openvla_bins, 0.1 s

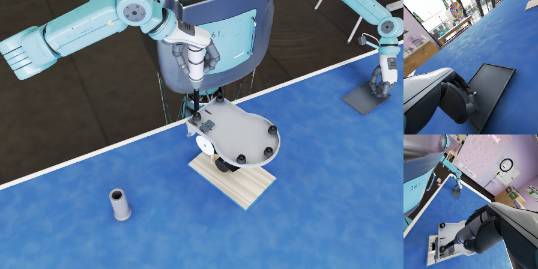R -16 -157 913, 4 59 80, 99 -10 3, 27, tips 7 28 123, 25 68 125, 6 71 125. L 593 -142 1367, -17 65 74, -23 -76 61, 0, tips 18 -40 105, 19 -54 107, 7 -45 63. Base. Camera 980, 0 -63 -78

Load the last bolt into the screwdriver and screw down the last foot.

128 128 128 128 128 128 31 128 128 128 128 128 128 128 128 128 128 128 128 128 128 128 0 128 128 128 128 128 128 128 128 128 128 128 128
